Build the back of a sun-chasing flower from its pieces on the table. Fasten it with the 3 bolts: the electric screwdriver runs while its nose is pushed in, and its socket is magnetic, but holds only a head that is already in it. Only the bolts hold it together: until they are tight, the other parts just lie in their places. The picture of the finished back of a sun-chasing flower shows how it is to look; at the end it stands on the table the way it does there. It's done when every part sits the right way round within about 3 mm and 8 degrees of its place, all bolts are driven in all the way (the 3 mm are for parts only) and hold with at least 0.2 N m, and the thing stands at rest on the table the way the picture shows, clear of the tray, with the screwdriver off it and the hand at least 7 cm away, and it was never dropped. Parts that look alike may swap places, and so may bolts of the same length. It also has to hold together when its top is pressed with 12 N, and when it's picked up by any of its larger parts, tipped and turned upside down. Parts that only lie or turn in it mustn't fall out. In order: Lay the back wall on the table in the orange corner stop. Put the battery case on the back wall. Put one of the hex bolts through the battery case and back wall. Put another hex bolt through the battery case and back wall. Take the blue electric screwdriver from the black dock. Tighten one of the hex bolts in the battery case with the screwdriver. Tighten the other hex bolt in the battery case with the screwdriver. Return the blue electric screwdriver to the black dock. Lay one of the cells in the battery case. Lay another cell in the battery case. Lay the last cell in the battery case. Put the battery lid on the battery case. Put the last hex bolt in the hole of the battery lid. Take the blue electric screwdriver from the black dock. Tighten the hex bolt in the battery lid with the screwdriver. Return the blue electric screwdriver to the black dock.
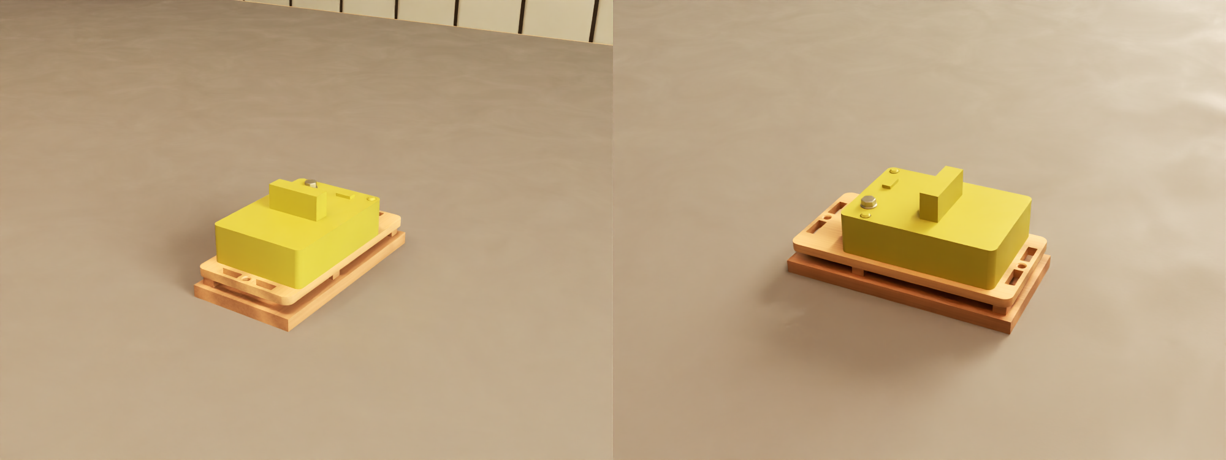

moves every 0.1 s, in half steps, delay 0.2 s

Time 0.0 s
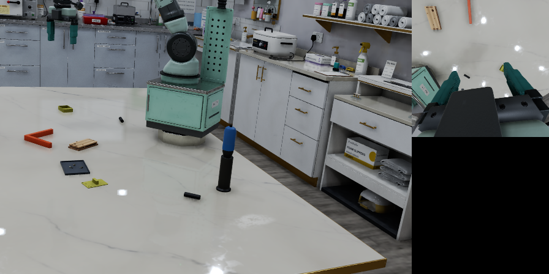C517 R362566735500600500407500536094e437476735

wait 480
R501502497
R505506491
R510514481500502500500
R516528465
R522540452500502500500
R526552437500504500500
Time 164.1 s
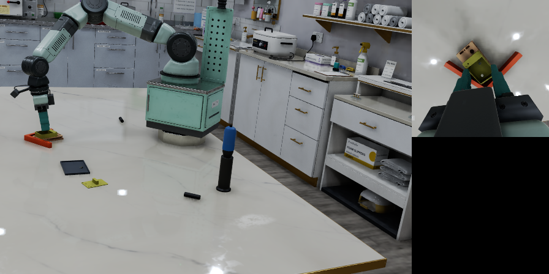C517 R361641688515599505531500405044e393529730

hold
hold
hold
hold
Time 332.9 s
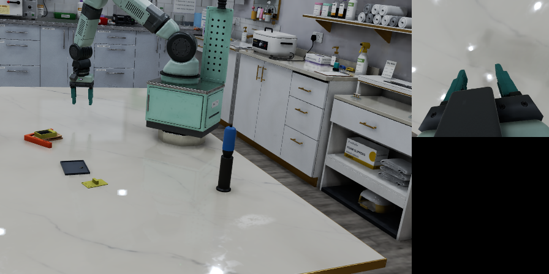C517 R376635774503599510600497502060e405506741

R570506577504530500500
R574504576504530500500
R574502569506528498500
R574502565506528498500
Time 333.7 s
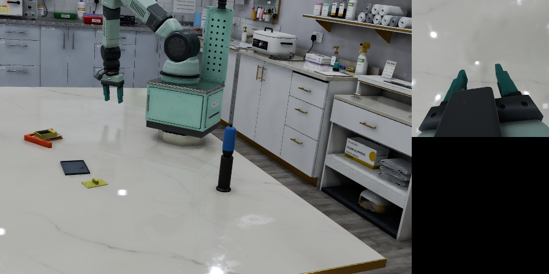C517 R408638807508599514591499458060e413505768

R589508544504530498500
R589508537504530498500
R595508533505532496500
R597510527505532496500
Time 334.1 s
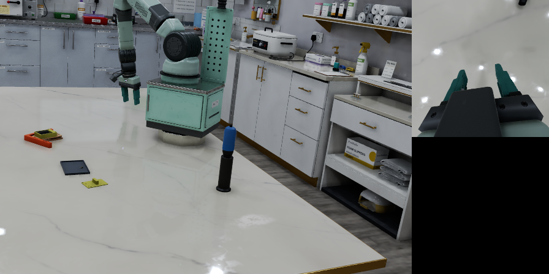C517 R427639817513598515579499439060e420506780

R602510521503532497500
R600512518503530497500
R590514513503526497500
R572512507504522498500
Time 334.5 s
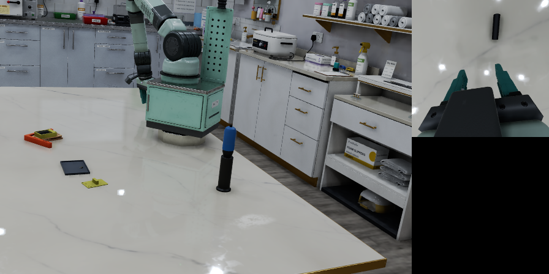C517 R448642822518597514562499422060e429508791

R547508505504514498500
R527504502502508499500
R511502500
hold
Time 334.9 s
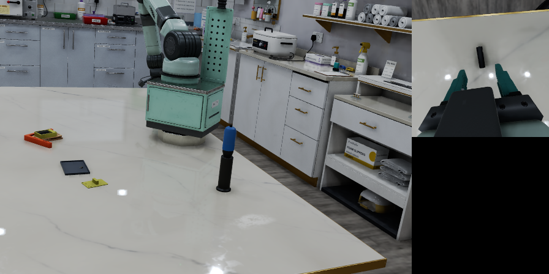C517 R461644824522597514551501414060e436509798

hold
hold
hold
hold
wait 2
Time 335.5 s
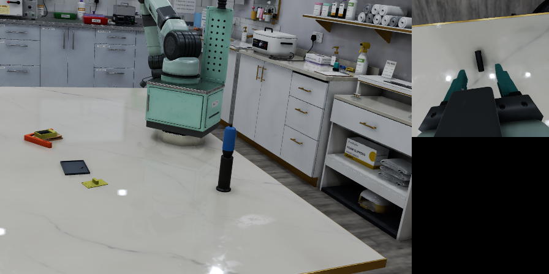C517 R462644824522597513551501414060e436509798

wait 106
R501498502498496501500
R501494502495488504500
R498488505492474512500
R498484505489462515500
R498484505483450518500
R498486505478442520500
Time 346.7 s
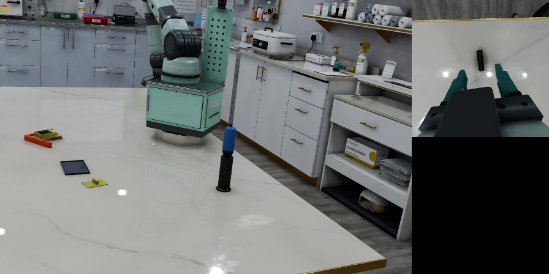C517 R462643825517598512558500419060e442506800

R502490504475440519500
R503494503474440517500
R504498500473440513500
R505500502471440509500e546522522
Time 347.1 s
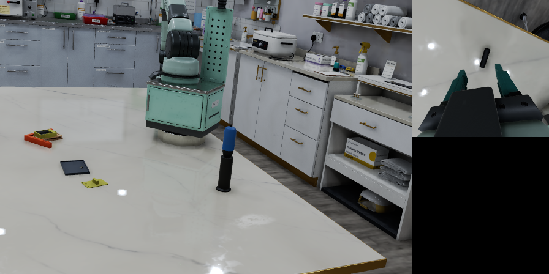C517 R462640826500600498588500453060e466502806

R507504501470440506500
R509508501470442501500
R509514501470442499500
R508518503470440495500
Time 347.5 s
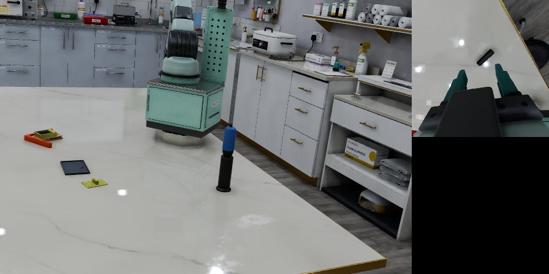C517 R463640826499597477600500496060e472508811

R510518504474446493500
R512518504477454492500
R510514503484468493500
R504512500491478495500
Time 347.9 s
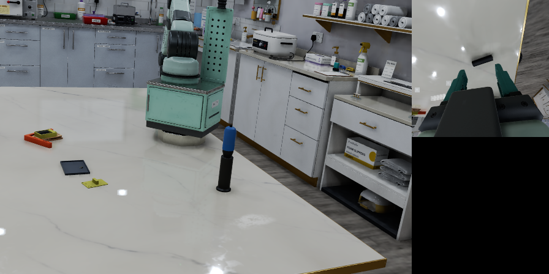C517 R465643827516590460593501537060e467519816

R503506501497490497500
hold
R500500500500500500500
hold
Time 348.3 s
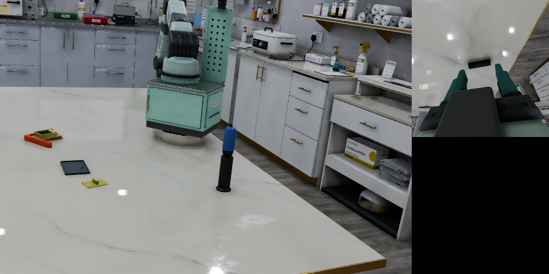C517 R467645827524587457587500549060e464522817

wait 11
R500506500
R498512501
R498518501e503514507
R500520500
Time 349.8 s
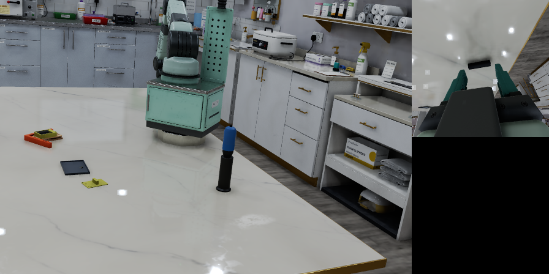C517 R466647827524587457587500549060e464523817

R502516499
R500510500
hold
hold
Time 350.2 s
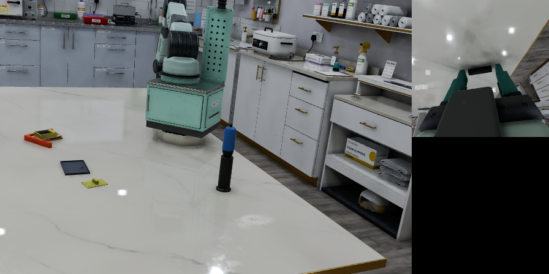C517 R466650827524587457587500549060e464526818

R500500500500500500497
hold
hold
R500500500500500500497
hold
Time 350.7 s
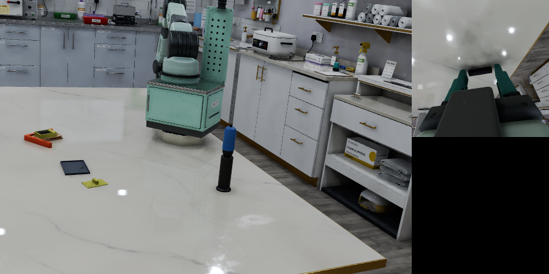C517 R466650827524587457587500549057e464526818

R500500500500500500497
hold
R500500500500500500497
hold
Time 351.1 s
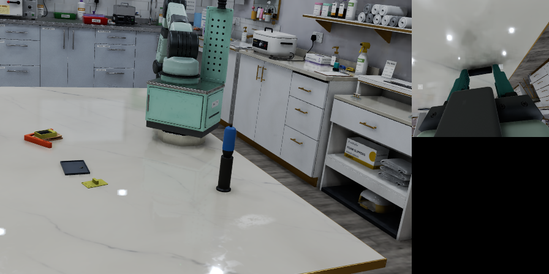C517 R466650827524587457587500549051e464526818

R500500500500500500497
hold
R500500500500500500497
R500500500500500500497
hold
R500500500500500500497
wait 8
R498494501
R496488500500498500500
R483480500503490501500
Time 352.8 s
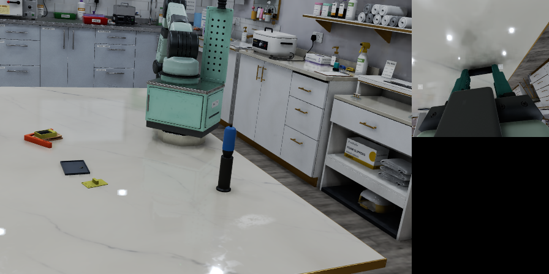C517 R466650827524587457587500549048e464526818

R468476500503480501500
R445474498503468503500
R427478495506458504500
R407482495507448506500
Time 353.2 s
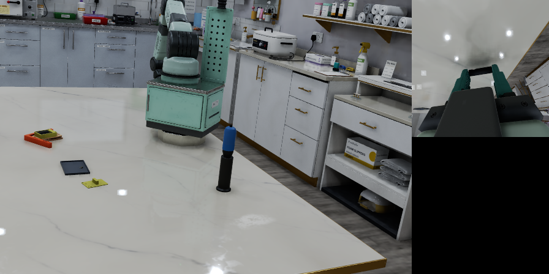C517 R461646827528588461581500558048e459521815

R399486491505444507500e433486467
R402488486505444507500
R406488480505444507500
R406486471503444507500
